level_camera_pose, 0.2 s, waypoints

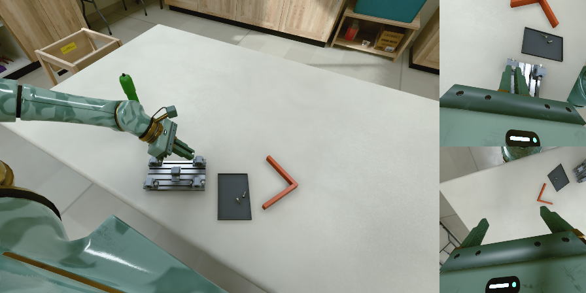R 310 139 95, 0 100 1, -87 0 50, 110. L -92 532 384, 68 73 -3, -2 -2 -100, 8. Base. Camera 606, 0 79 61, 100 0 0
R577535274500600501413500550110 L477633346568573497498498400008 B500500500

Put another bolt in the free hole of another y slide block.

R578535274500600501413500550110 L477638346570572502501502400000
